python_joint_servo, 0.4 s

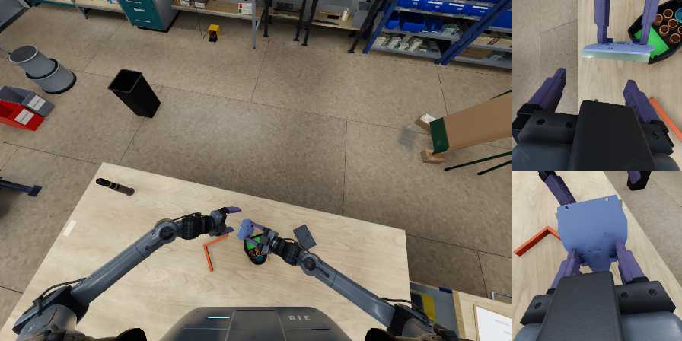R joints -14 33 -54 99 -5 -1 -3, 240 23 135, 41 80 -45, 91 -40 12, 58. L joints -6 48 -42 113 -34 -18 -29, 289 99 170, 20 -66 -72, -78 34 -53, 94. Torso joints 622. Base. Head 0 69. Camera 216 0 970, 36 0 -93, 0 -100 0
right.servo_j([-0.238, 0.569, -0.945, 1.733, -0.096, -0.012, -0.049])
right.gripper.move(0.058)
left.servo_j([-0.100, 0.835, -0.724, 1.964, -0.602, -0.312, -0.498])
left.gripper.move(0.094)
torso.move(0.622)
base.move(0.000, 0.000, 0.000)
head.move(0.001, 1.200)

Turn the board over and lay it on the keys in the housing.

right.servo_j([-0.289, 0.541, -0.905, 1.877, -0.140, -0.478, 0.185])
right.gripper.move(0.048)
left.servo_j([-0.216, 0.759, -0.724, 1.995, -0.308, -0.552, -0.625])
